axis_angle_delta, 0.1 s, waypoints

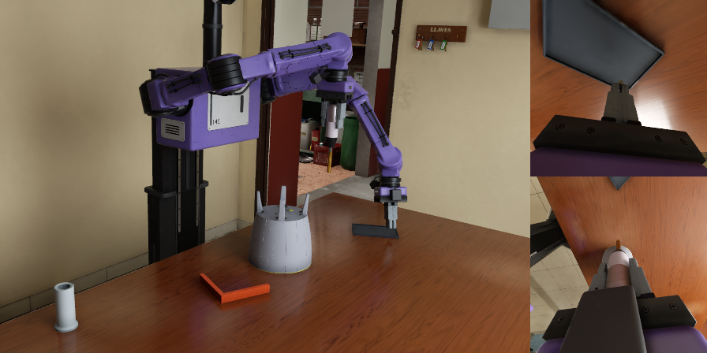R 499 36 378, 0 0 -100, 100 2 0, 36. L 615 256 39, 21 -20 -96, 63 77 -2, 2. Base. Camera 1288 -1297 619, -59 77 -26, 79 62 4

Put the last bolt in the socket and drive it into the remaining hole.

right position: -0.2 0.0 0.2; rotation: -0.12 -0.99 -0.07 0.5; gripper: 2.6
left position: -0.6 -0.7 1.5; rotation: -0.23 0.71 0.66 6.2; gripper: 0.5
base: 0.0 0.0 0.0
